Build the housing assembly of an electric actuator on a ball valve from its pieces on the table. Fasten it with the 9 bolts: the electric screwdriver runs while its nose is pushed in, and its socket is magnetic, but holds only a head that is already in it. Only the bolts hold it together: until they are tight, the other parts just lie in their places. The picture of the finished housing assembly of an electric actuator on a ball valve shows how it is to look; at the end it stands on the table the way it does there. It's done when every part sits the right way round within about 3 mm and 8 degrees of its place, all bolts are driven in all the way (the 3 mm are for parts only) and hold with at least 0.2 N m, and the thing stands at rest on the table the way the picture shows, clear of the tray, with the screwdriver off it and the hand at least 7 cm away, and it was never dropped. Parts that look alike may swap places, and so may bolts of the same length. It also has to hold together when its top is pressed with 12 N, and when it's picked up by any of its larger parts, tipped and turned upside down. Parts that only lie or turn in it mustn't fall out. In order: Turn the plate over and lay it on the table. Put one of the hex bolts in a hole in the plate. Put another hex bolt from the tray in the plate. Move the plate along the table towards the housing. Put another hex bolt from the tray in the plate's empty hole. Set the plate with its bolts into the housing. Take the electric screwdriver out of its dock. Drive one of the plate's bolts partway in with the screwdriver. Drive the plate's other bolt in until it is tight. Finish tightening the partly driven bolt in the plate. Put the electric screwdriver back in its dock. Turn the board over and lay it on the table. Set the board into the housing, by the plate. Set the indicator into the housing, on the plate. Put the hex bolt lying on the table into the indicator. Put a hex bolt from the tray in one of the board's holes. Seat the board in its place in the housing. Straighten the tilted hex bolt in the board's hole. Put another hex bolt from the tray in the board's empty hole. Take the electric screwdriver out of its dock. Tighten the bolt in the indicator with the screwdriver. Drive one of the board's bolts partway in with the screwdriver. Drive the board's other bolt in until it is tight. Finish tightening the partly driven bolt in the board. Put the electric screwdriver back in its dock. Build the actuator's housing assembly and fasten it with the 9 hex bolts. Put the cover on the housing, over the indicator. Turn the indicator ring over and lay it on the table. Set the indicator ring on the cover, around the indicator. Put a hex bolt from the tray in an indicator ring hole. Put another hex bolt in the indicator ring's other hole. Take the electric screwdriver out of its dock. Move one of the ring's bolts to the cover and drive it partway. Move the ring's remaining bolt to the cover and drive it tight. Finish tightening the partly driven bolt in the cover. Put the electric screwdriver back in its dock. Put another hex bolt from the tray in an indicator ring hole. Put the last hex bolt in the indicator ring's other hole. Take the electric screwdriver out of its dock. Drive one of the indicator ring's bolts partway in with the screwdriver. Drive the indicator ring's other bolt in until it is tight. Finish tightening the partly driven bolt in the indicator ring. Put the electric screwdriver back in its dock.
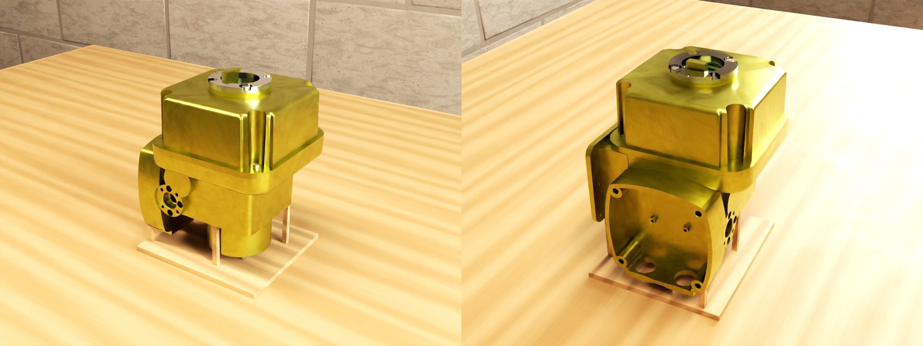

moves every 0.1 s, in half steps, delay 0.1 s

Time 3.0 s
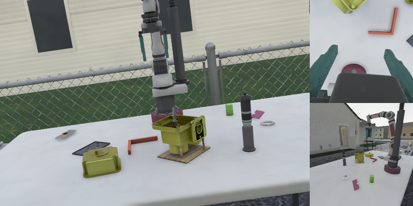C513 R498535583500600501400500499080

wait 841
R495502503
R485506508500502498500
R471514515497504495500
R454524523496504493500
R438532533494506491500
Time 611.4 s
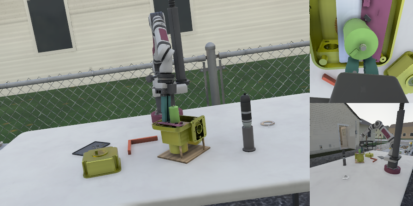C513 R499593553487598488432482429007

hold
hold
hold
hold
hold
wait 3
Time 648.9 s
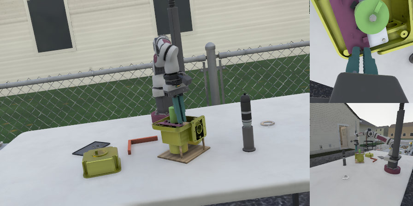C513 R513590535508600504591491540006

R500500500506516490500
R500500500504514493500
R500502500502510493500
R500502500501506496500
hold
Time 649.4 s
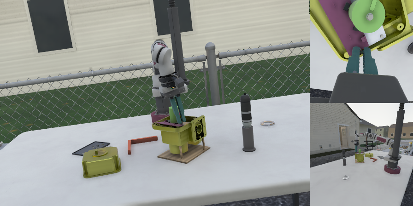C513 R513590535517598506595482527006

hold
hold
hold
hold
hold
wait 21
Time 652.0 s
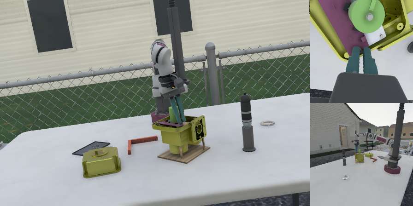C513 R513590535517598506595482527006

hold
hold
hold
hold
hold
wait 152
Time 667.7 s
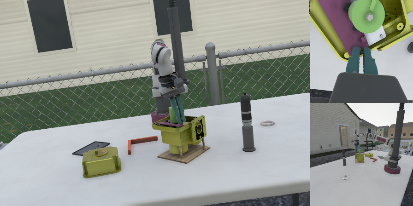C513 R513590535517598506595482527006

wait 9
R498500499502500500500
hold
hold
hold
hold
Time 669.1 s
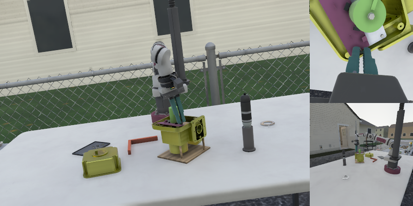C513 R513590535517598507595481527006

R500498500
hold
R500500500
hold
hold
R500500500503500497500
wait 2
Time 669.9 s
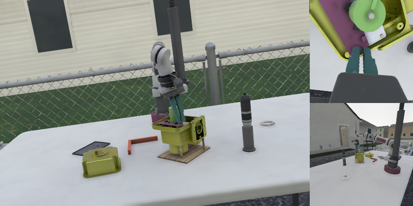C513 R513590534518598508594481527006

hold
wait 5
R500502500
R500504500
hold
hold
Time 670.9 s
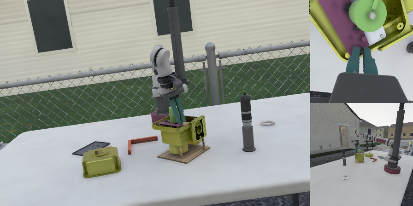C513 R513590535518598509594480526006

hold
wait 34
R500500502
hold
R502500501
R502500501
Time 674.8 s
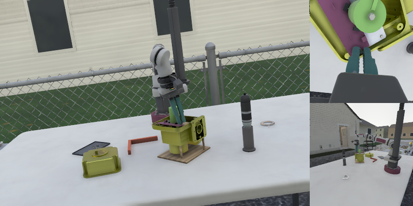C513 R513590535518598509594480526006

R501500504
hold
R502500501
hold
hold
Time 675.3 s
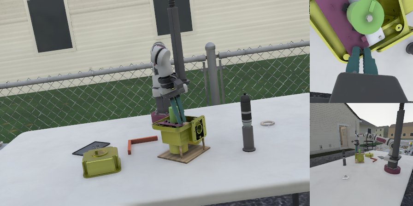C513 R514590535518598509594480526006

hold
R500500502
hold
hold
hold
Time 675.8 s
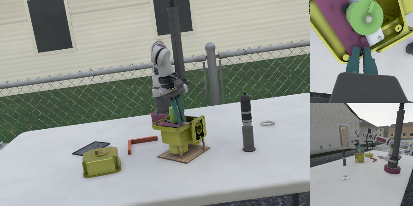C513 R514590536518598509594480526006

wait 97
R500502500
R502504500502500500500
R502504500502500501500
R502506500
hold
hold
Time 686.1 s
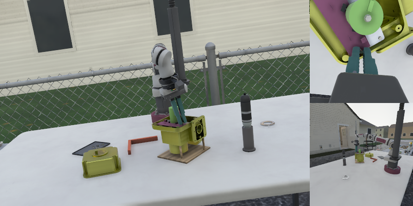C513 R514592536518598510594480526006

hold
hold
hold
hold
hold
R498500500500500498500
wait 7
R500502500
hold
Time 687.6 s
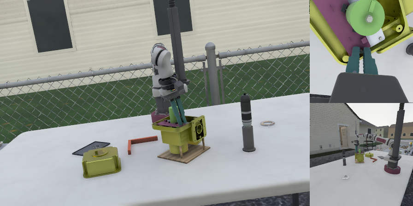C513 R514592536519598510594479526006

R500502500
R500504500
hold
hold
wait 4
R500500500500500500514
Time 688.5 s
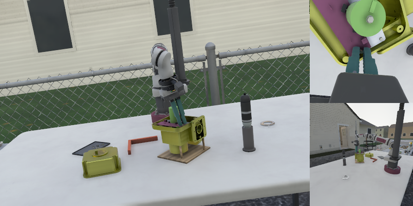C513 R514592536519598510594479526006

R500500500500500500504
hold
hold
hold
hold
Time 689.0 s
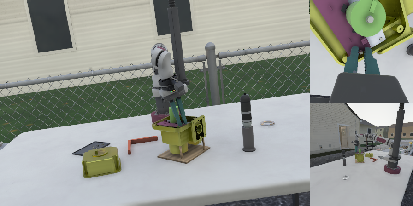C513 R514592536519598510594480526010

hold
hold
hold
hold
hold
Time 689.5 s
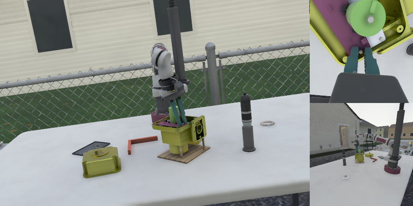C513 R514592536519598510594480526010

hold
hold
hold
hold
hold
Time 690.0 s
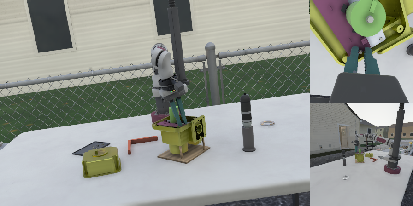C513 R514592536519598510594480526010

hold
hold
hold
hold
hold
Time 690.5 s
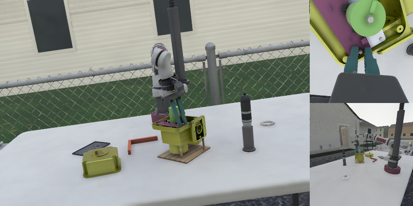C513 R514592536519598510594479526010

hold
hold
hold
hold
hold
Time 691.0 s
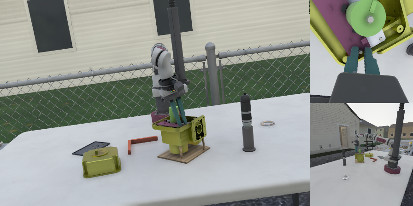C513 R514592536519598510594479526010

hold
hold
hold
hold
hold
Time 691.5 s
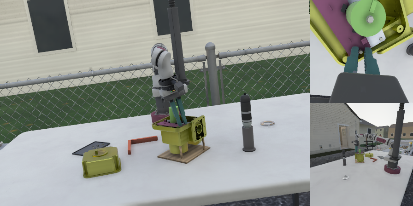C513 R514592536519598510594480526010

hold
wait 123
R500498500
R500496498
R496490499500498500500
R489484498498496500500
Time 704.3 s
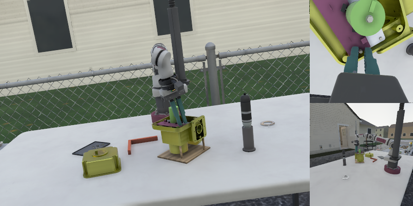C513 R514592536519598510594479526010

R475478500496492501500
R455474501494486501500
R433474504492480502500
R417478507491474504500
R406486512489470505500
